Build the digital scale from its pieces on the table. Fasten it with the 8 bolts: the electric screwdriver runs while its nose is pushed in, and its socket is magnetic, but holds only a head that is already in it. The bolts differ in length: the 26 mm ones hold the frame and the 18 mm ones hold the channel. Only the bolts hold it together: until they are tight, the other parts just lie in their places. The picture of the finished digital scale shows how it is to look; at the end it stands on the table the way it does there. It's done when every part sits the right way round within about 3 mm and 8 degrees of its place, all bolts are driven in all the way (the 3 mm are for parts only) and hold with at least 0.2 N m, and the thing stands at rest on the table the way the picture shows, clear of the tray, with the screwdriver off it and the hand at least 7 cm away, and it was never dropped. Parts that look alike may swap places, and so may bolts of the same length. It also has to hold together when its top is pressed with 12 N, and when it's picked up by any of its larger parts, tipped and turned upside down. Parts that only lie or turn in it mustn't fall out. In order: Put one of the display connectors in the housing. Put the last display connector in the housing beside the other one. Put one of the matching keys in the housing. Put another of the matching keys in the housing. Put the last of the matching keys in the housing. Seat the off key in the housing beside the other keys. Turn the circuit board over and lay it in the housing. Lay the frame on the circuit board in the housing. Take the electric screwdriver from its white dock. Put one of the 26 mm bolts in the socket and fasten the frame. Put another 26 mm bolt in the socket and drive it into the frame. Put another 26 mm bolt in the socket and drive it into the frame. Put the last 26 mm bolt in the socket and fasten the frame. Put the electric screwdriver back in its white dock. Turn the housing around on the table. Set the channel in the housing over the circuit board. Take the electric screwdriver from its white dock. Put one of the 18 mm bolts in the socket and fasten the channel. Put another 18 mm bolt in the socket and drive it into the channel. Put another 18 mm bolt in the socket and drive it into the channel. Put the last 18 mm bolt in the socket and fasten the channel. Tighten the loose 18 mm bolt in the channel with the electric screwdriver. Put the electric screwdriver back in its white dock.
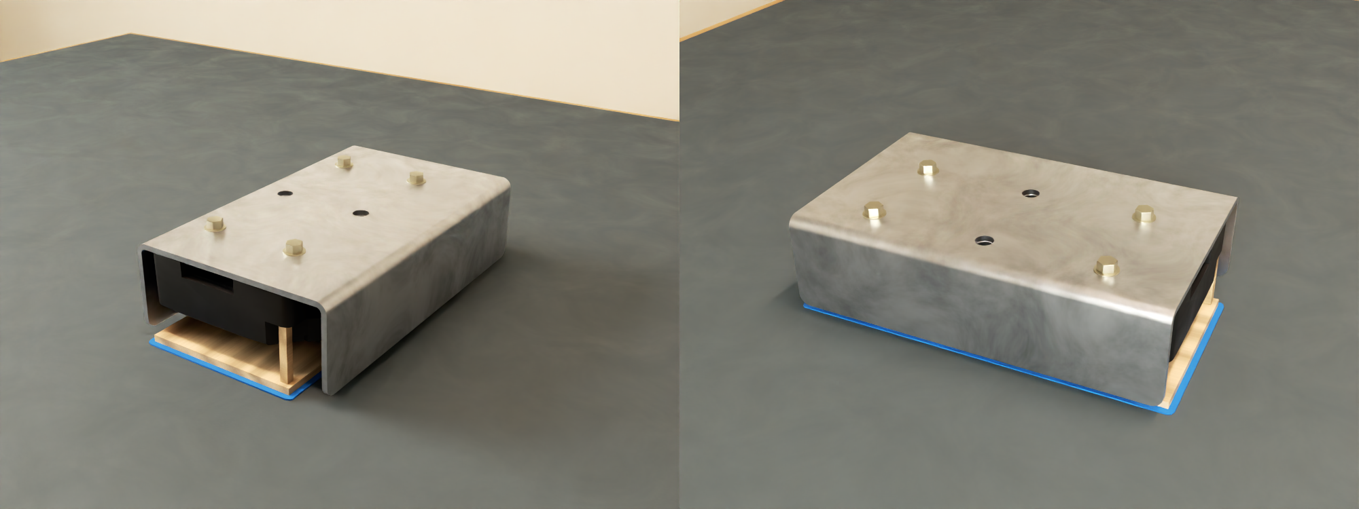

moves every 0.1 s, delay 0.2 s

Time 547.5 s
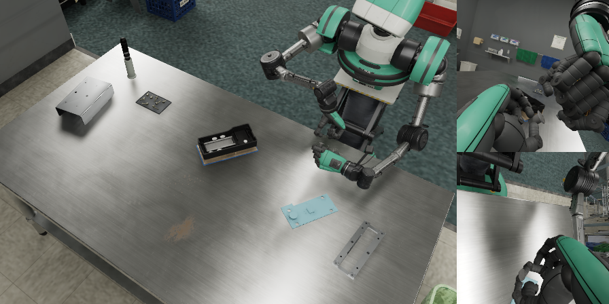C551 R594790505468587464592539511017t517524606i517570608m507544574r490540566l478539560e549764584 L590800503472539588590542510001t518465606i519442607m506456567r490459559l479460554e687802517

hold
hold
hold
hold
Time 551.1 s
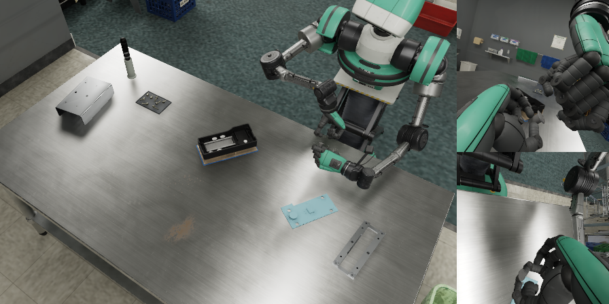C551 R594790505468587464592539511017t517524606i517570608m507544574r490540566l478539560e549764584 L590800503472539588590542510001t517465606i518441608m506456567r490459559l479460554e687802517

Li501503499
hold
hold
hold
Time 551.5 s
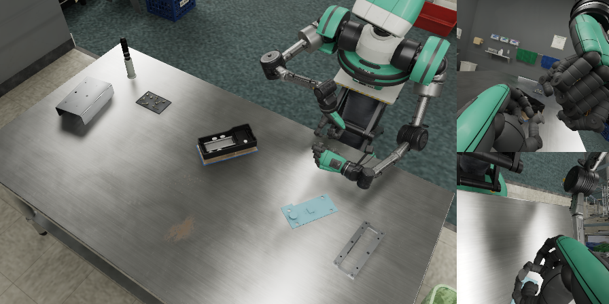C551 R594790505468587464592539511017t517524606i517570608m507544574r490540566l478539560e549764584 L590800503472539588590542510001t517465606i519441608m506456567r490459559l479460554e687802517

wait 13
Lt501496499
hold
hold
hold
hold
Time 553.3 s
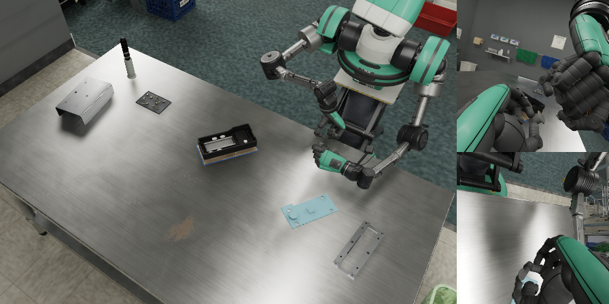C551 R594790505468587464592539511017t517524606i517570608m507544574r490540566l478539560e549764584 L590800503472539588590542510001t518465607i519442608m506456567r490459559l479460554e687802517

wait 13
Lt501496498
Li500502499
hold
hold
hold
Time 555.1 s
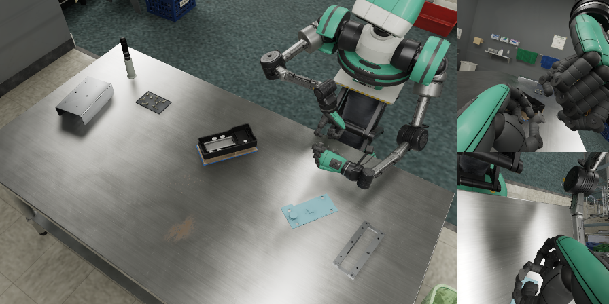C551 R594790505468587464592539511017t517524606i517570608m507544574r490540566l478539560e549764584 L590800503472539588590542510001t518465607i519442608m506456567r490459559l479460554e687802517

hold
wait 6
R500502500500496502500
R499505500499491504500
R499506501499488506500
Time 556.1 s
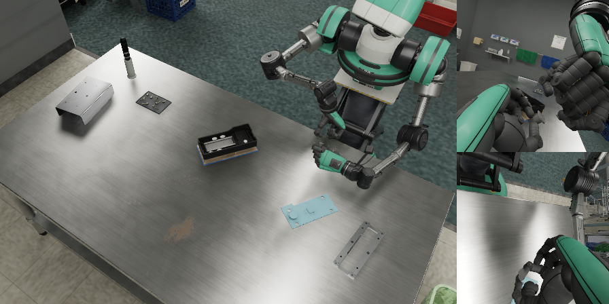C551 R594790505467587463591539512017t517524606i517570608m507544574r490540566l478539560e549764583 L590800503472539588590542510001t518465607i519442608m506456567r490459559l479460554e687802517

R498507501499487507500
R497508499499488507500
R497509498499491505500
R497509496499495503500
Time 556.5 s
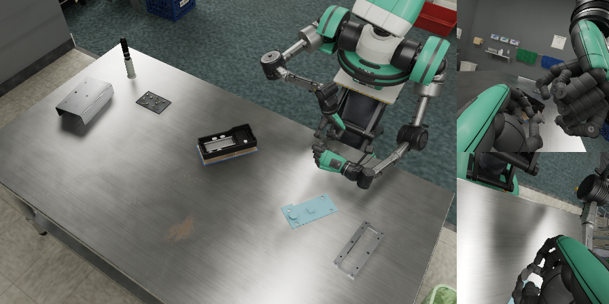C551 R593793504467584456584547527017t517524606i517570608m507544574r490540566l478539560e549763583 L590800503472539588590542510001t518465607i519442608m506456567r490459559l479460554e687802517

R497508496
R498505497 Lt501496497
R499502499
hold
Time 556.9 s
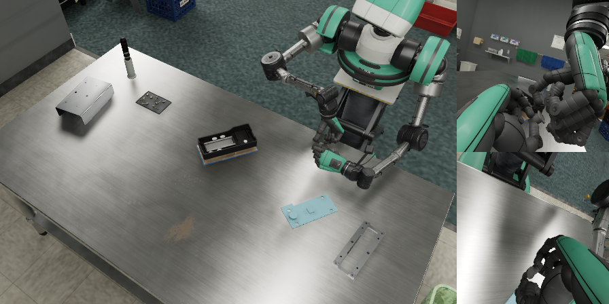C551 R592797503467582453580551532017t517524606i517570608m507544574r490540566l478539560e550764583 L590800503472539588590542510001t518465607i519442608m506456567r490459559l479460554e687802517

hold
hold
hold
hold
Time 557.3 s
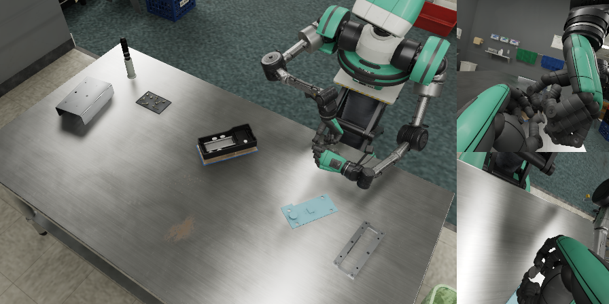C551 R592797502467582453580551532017t517524606i517570608m507544574r490540566l478539560e550764583 L590800503472539588590542510001t518465606i519441608m506456567r490459559l479460554e687802517

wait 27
Lt501497498
hold
hold
hold
hold
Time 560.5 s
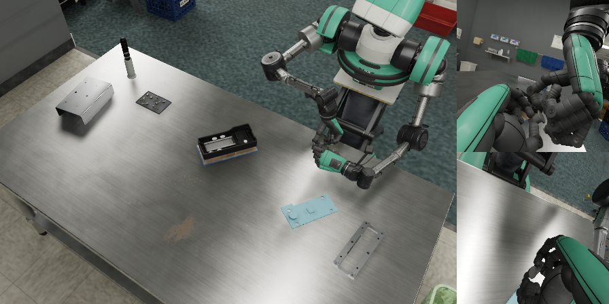C551 R592797502467582453580551532017t517525606i517569608m507544574r490540566l478539560e549764583 L590800503472539588590542510001t518465606i519441608m506456567r490459559l479460554e687802517

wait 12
R500500500t500501500i500499500
hold
Rt500503499i500497499m500500498r500500498l501500499
R501500500m500500497r500500497l501500497
Rm500500497r500500497
Rt500501500i500499500m500500497r500500497l500500498
Rt500501500i500499500m500500497l500501498
Rt500501500i500499500r500501498
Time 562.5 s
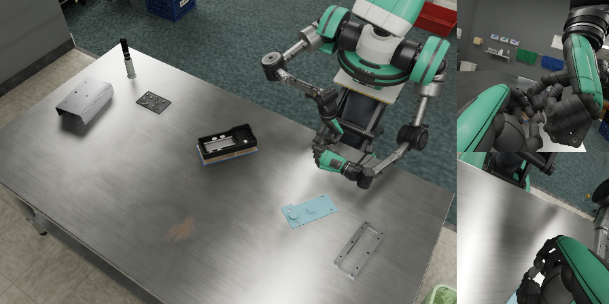C551 R592797502467582453580551532013t517527606i517566607m507544570r490540563l479539557e550765583 L590800503472539588590542510001t518465606i519441608m506456567r490459559l479460554e687802517

Rt500502500i500498500
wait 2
Rt500501500i500499500
hold
Rt500501500i500498500
R500499500t500502500
Rt501502500
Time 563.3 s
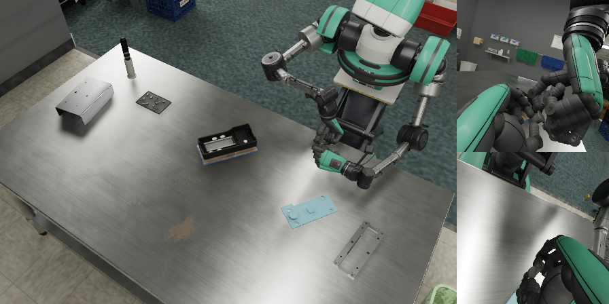C551 R592797502467582453580551532009t517530606i518564607m507544568r490541561l479540555e550765583 L590800503472539588590542510001t518465606i519441608m506456567r490459559l479460554e687802517

R501499501
R501499501i500498499
Rt500502499
R500499500
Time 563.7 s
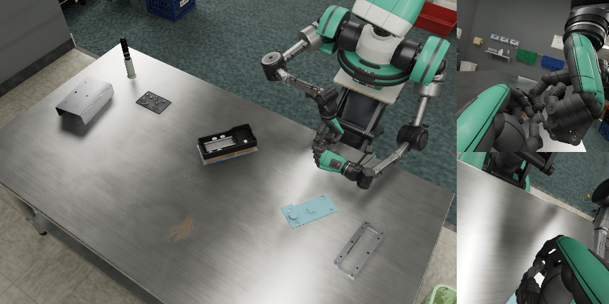C551 R592797502467582453580551532008t518531606i518563607m507544568r490541561l479540555e550764583 L590800503472539588590542510001t518465606i519441608m506456567r490459559l479460554e687802517

R500499501
hold
Ri500498500
hold
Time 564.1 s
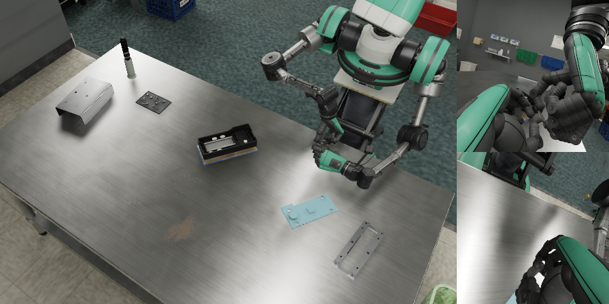C551 R592797503467582453580551532007t517531606i518563607m507544568r490541561l479540555e550764583 L590800503472539588590542510001t518465606i519441608m506456567r490459559l479460554e687802517

Lt500497499
Rt500502499
hold
Ri500497499
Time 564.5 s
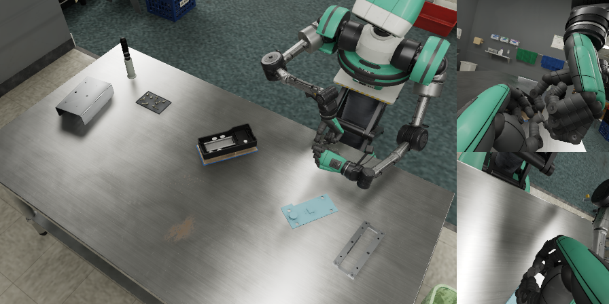C551 R592797503467582453580551532007t517531606i518563608m507544568r490541561l479540555e550764583 L590800503472539588590542510001t518465606i519441608m506456567r490459559l479460554e687802517

Rt500502500 Li500503498
hold
hold
hold
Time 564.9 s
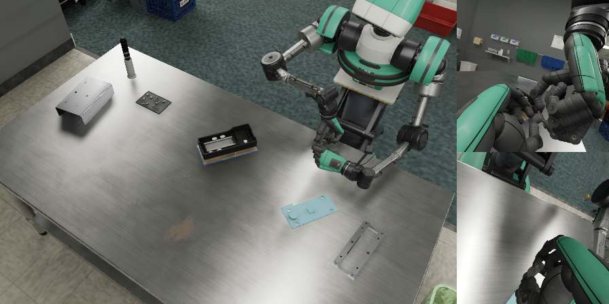C551 R592797503467582453580551532006t517532606i518562608m507544568r490541561l479540555e550764583 L590800503472540588590542510001t518465606i518441607m506456567r490459559l479460554e687802517

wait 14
Rt501502499
hold
hold
hold
hold
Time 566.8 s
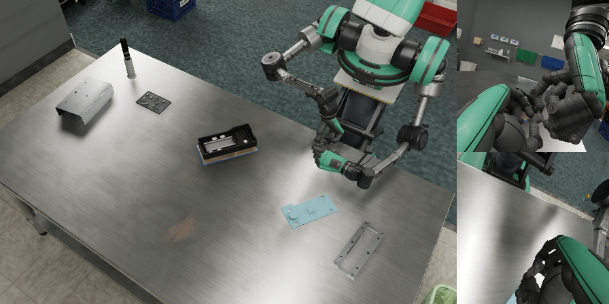C551 R592797503467582453580551532006t517532606i518562608m507544568r490541561l479540555e550764583 L590800503472540588590542510001t518465606i518441607m506456567r490459559l479460554e687802517

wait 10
Ri500498499 Lt500498499i500502499
Lt500499500i500501500
Rt500501499 Lt500501500i500499500
Lt500502500i500498500
Rm500500501 Lt500503500i500497500
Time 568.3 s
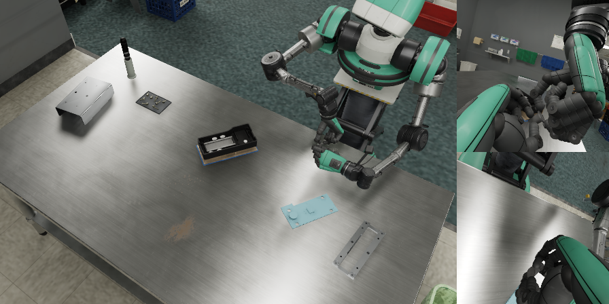C551 R592797503467582453580551532006t517532606i518562608m507544568r490541561l479540555e550764583 L590800503472540588590542510002t518465607i518441608m506456567r490459559l479460554e687802517

Lt500504500i499497500
Lt500508501i499493500m500501503r500500502l500500502
Rl500500501 Lm500501505r500502503
Rr500500501 Lt499505500m500500505r500502503
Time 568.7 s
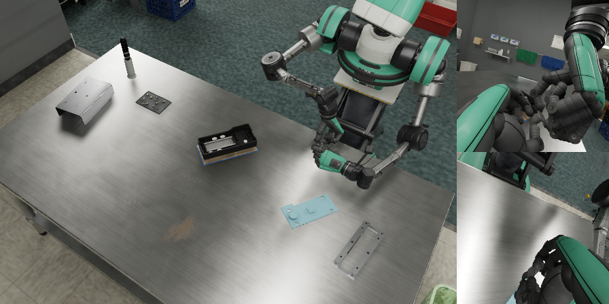C551 R592797503467582453580551532006t517532606i518562607m507544569r490541561l479540555e549764583 L590800503472539588590542510009t518470607i518436608m506456568r490459560l479460554e687802517

Li500498500m500500504r500501503l500500502
hold
L501499499r500500502l500500502
L502497496m500500501r500500502
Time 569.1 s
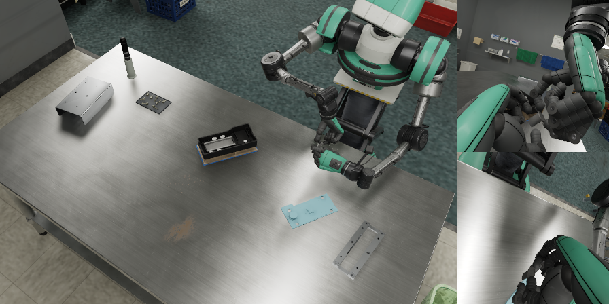C551 R592797503467582453580551532006t517532606i518562607m507544569r490541562l479540556e549764583 L590800503472539588590542510016t517475607i517432608m506457573r490460564l478460557e687802517

L503494489
L504490482r500499501l501501502
L502484476499498497500
R498500501500502499500 L495478476496496492500l500501501
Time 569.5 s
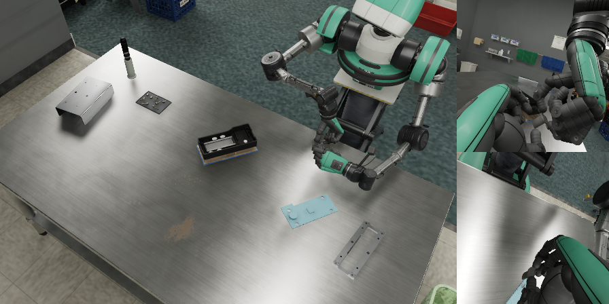C551 R592797503467582453580551532006t517532606i518562607m507544569r490541562l479540556e549764583 L591797499472539588590542510016t517475607i517431608m506457574r490460566l479460559e686800514

R494500503499508497500 L482472481492492485500
R489500506498514495500 L474473488491491482500
R484499508497520493500 L478483496493493487500
R481499510496524491500 L485493500495495492500
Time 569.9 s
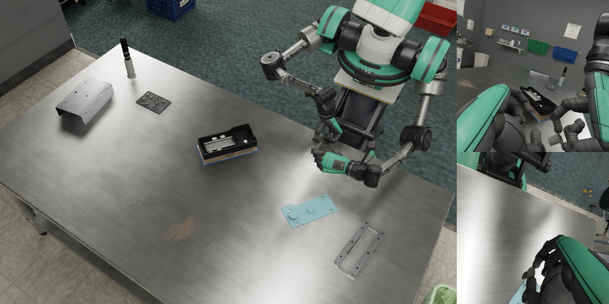C551 R590797504465583456585548521006t517532606i518562607m507544569r490541562l479540556e548765586 L585787490473552581596525516016t517475607i517431608m506457574r491460566l479461560e682790506

R481501510496525491500 L488498502496496494500
R481501510496525491500 L488500504497497494500
R480500510496526491500e490502529 L488501505497497494500
R479499510496526491500 L487502505497497494500
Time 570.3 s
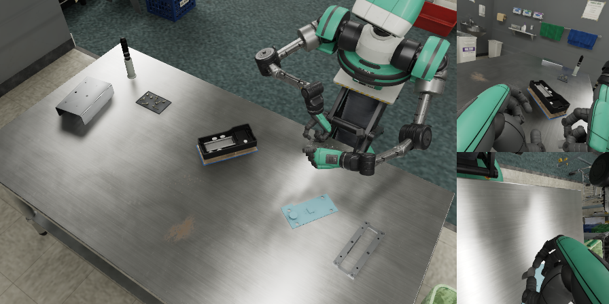C551 R581797508462585465592536485006t517532606i518562607m507544569r490541562l479540556e543769598 L579786490475560576597515520016t517475607i517431608m506457574r491460566l478461560e680786504

R479500510496525491500 L486503506497497495500
R479500510496525491500 L487504507497497495500
R479500509496525491500 L488504506497497495500
R479499509496525491500 L488504506497497495500
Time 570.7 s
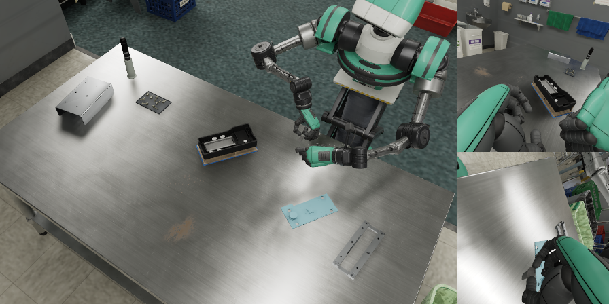C551 R572797513462589475583521449006t517532606i518562607m507544569r490541562l479540556e540769610 L573788493477565573597508524016t517475607i517431608m506457574r491460566l478461560e676784504

R479499510496525491500 L488505507498497496500
R479500510496526491500 L489506508498498496500
R478501510496526491500 L490506508498498496500
R476501510496525492500 L491507507498498496500
